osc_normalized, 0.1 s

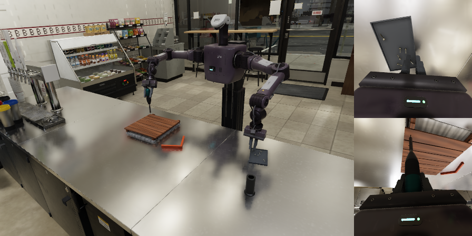R 573 -310 208, 49 28 -82, -50 87 0, 36. L 456 520 42, 2 -5 -100, 23 -97 6, 12. Base. Camera 1479 1051 751, -60 -68 -42, -73 68 -6

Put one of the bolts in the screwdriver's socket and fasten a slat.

[0.000, 0.000, 0.000, 0.000, 0.000, 0.000, 0.52, -0.003, 0.039, 0.004, 0.031, 0.013, 0.022, 0.85, 0.000, 0.000, 0.000]
